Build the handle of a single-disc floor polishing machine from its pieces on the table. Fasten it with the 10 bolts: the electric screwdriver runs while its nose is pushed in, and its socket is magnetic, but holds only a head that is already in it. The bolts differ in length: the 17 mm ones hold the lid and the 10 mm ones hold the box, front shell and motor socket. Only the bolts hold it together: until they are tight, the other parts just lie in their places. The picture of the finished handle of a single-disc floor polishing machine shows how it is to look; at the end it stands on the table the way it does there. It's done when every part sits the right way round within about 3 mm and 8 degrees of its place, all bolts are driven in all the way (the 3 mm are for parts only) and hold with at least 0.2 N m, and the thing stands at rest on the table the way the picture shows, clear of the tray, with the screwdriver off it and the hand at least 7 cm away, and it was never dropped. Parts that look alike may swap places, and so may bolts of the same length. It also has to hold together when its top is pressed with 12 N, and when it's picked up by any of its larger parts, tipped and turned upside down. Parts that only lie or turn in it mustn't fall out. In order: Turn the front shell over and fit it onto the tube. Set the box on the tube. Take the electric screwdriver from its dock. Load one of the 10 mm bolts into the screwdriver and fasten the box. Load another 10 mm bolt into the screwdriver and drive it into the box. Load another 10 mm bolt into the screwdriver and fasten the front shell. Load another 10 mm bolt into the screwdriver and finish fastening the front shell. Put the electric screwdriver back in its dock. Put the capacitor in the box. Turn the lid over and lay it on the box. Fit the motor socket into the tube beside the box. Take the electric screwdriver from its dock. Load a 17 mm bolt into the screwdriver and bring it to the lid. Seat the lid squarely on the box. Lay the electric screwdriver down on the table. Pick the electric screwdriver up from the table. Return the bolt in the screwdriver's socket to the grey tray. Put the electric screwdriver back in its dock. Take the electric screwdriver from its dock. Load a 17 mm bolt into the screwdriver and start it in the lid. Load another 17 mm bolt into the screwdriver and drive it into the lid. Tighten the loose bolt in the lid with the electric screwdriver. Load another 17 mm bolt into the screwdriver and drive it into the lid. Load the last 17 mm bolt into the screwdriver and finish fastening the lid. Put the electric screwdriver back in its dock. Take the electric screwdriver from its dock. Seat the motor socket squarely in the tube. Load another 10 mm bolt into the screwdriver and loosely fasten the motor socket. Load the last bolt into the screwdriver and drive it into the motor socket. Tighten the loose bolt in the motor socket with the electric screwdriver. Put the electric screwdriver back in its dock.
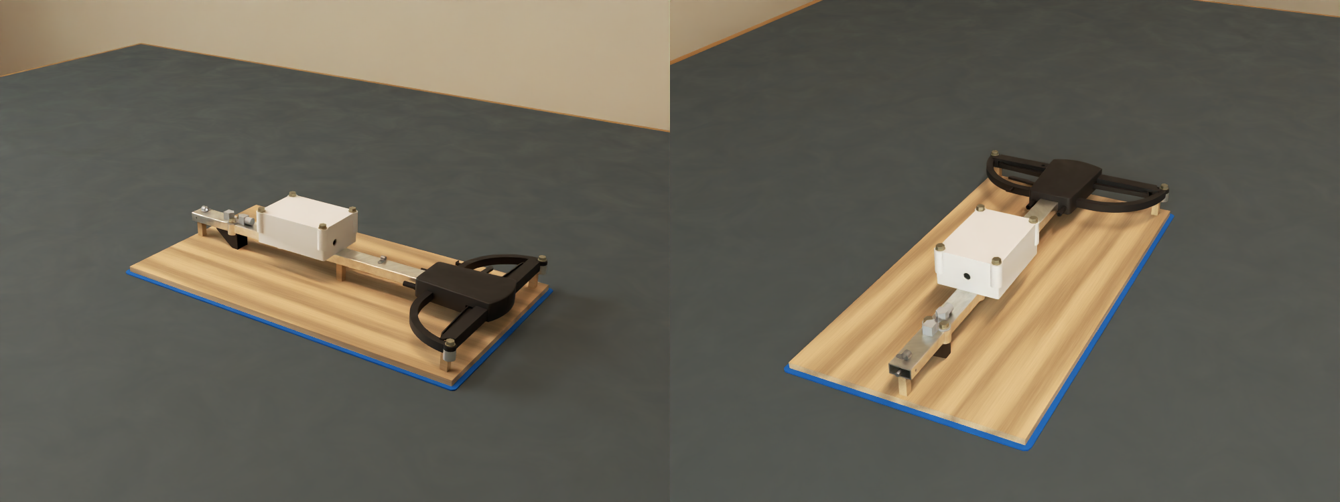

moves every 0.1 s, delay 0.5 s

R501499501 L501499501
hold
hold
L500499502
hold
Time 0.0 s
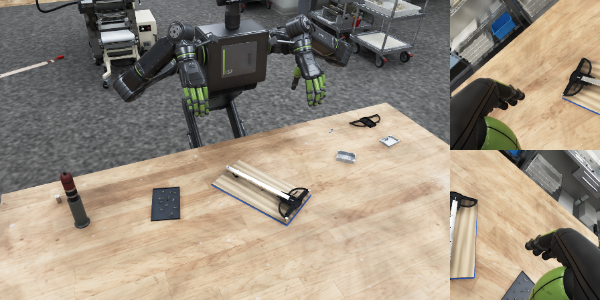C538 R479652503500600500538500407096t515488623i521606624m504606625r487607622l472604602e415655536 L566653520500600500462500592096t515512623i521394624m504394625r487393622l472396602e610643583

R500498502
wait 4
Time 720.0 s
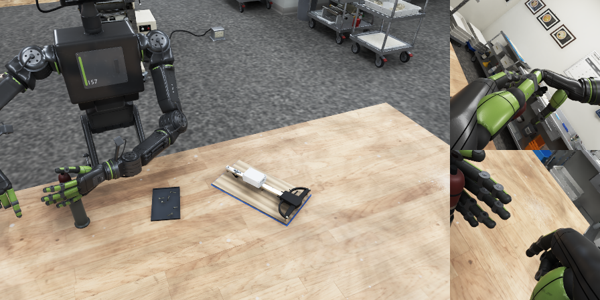C538 R351687423500600500574500433057t515498625i515596626m506543574r490541566l478539559e289670490 L375682448401491504504504600031t569412587i532371610m506360615r479372614l454389595e450698541

Lr502517490l506521490
Lt499499499i500502498m500504497
hold
hold
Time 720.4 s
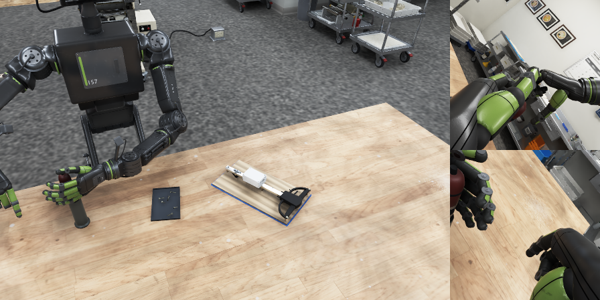C538 R351687423500600500574500433057t515498625i515596626m506543574r490541566l478539559e289670490 L375682448401491504504504600000t565406582i523415608m505410616r485410613l465418599e450698541

Li500504499m500504498r501504498
Li499513493m500514492r501514492
Li499513493m500514492
Li500512492m500513491r500512491
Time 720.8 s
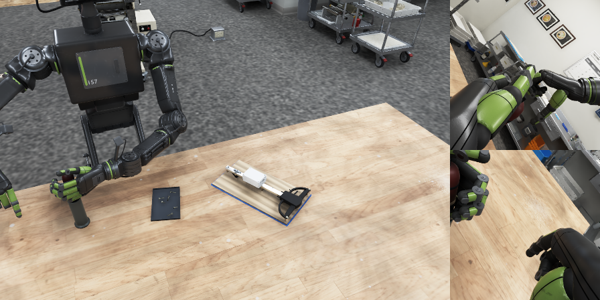C538 R351687423500600500574500433057t515498625i515596626m506543574r490541566l478539559e289670490 L375682448401491504504504600000t564404580i523419605m505416611r486421606l469431591e450697541

Li500510491m500511490r500510490
Li500508490m500510489r501509490
Li500498502m500508489r501504496
Lm500507489r500498503
Li500501499m500501499r500501499l500505496
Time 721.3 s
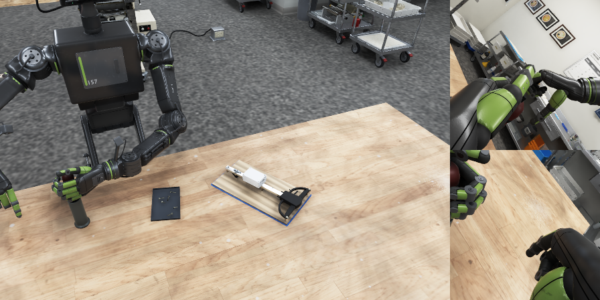C538 R351687423500600500574500433057t515498625i515596626m506543574r490541566l478539559e289670490 L375682448401491504504504600000t564404580i522434597m505431602r487436597l469431591e450698541

L503499502500499500500i500502498m500501499
Li500503497m500501498r500502498l500505497
L502499502i500503497r500502497
Li500503496m500502497r500503497l501504498
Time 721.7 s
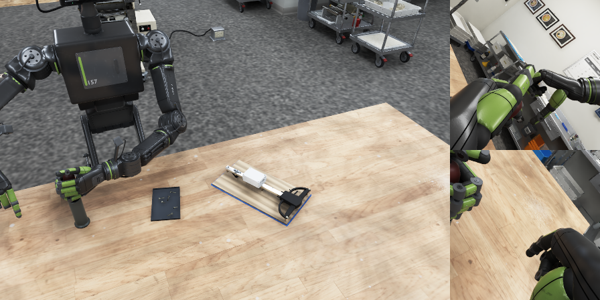C538 R351687423500600500574500433057t515498625i515596626m506543574r490541566l478539559e289670490 L374682448401491505504504600000t564404580i522437594m505442591r488443590l469431591e450697541

L502498502i500503496m500502496r500503497l501504498
L502497502i500503496r500502497l501504498
L503493502m500502497r500502497
L503489502i500502497m500502497
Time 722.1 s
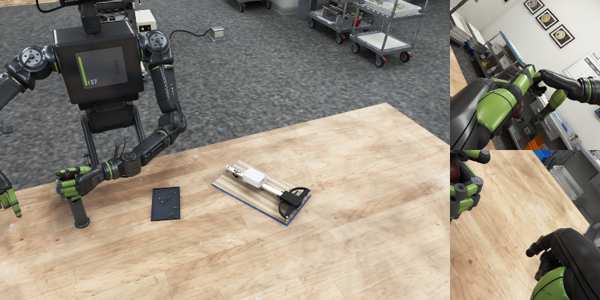C538 R351687423500600500574500433057t515498625i515596626m506543574r490541566l478539559e289670490 L374682448401491505504505600000t564404580i522439592m505443590r488443590l468434589e450698541

L502484503i500502497m500502497
L502479503i500502497m500502497r500502497
L501473501i500502497m500502497e515484490
L500468500i500502497m500502497r500502497
